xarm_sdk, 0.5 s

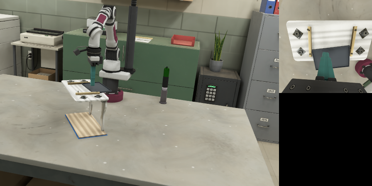R 433 26 226, -1 -1 -100, -86 -51 2, 0. Camera 1778 473 669, -94 -15 -32, -19 98 9
arm.set_servo_cartesian([433.1, 26.2, 226.0, 179.1, 0.2, -59.6])
arm.set_gripper_position(0)

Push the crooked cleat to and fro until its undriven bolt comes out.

arm.set_servo_cartesian([532.6, 7.3, 225.7, 179.6, -0.3, -43.9])
arm.set_gripper_position(7)
